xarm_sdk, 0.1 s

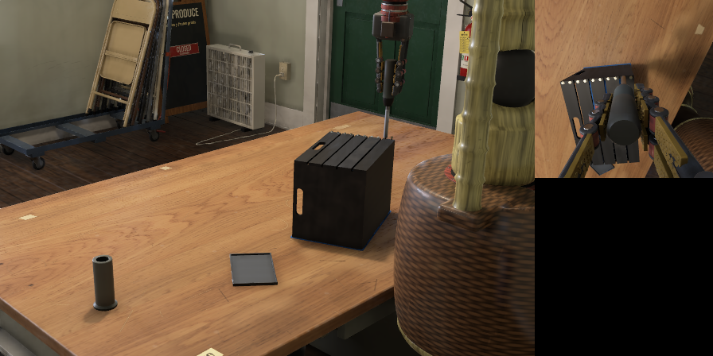R 497 -280 342, 0 0 -100, -94 -35 0, 30. Base. Camera -644 1264 778, 67 -66 -34, -70 -72 1
arm.set_servo_cartesian([497.2, -279.7, 342.4, -179.9, -0.2, -69.8])
arm.set_gripper_position(193)
base.move(0.0, 0.0, 0.0)

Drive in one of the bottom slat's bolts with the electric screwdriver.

arm.set_servo_cartesian([496.6, -279.3, 337.7, -180.3, -0.1, -69.8])
arm.set_gripper_position(98)
